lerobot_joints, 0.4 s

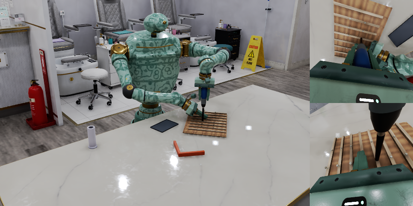R joints 65 2 -84 76 -159 31 20, 541 200 31, 43 76 -48, 87 -49 0, 0. L joints 104 32 -89 86 127 -111 61, 570 168 167, 1 0 -100, -48 -87 0, 34. Torso joints 240. Base. Camera 2095 -575 816, -89 26 -38, 28 96 0
{"right_j1.pos": 65.3, "right_j2.pos": 2.2, "right_j3.pos": -83.6, "right_j4.pos": 76.0, "right_j5.pos": -159.3, "right_j6.pos": 31.1, "right_j7.pos": 20.0, "right_grip.pos": 0, "left_j1.pos": 103.7, "left_j2.pos": 32.3, "left_j3.pos": -89.3, "left_j4.pos": 86.0, "left_j5.pos": 126.7, "left_j6.pos": -111.1, "left_j7.pos": 60.8, "left_grip.pos": 31, "t1.pos": 240.0, "forward.pos": 0.0, "left.pos": 0.0, "turn_left.pos": 0.0}

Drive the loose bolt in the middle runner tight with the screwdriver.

{"right_j1.pos": 65.6, "right_j2.pos": 1.8, "right_j3.pos": -84.3, "right_j4.pos": 74.7, "right_j5.pos": -158.1, "right_j6.pos": 31.2, "right_j7.pos": 19.6, "right_grip.pos": 0, "left_j1.pos": 102.6, "left_j2.pos": 32.3, "left_j3.pos": -89.0, "left_j4.pos": 85.6, "left_j5.pos": 125.8, "left_j6.pos": -110.2, "left_j7.pos": 59.8, "left_grip.pos": 0, "t1.pos": 239.0, "forward.pos": 0.0, "left.pos": 0.0, "turn_left.pos": 0.0}
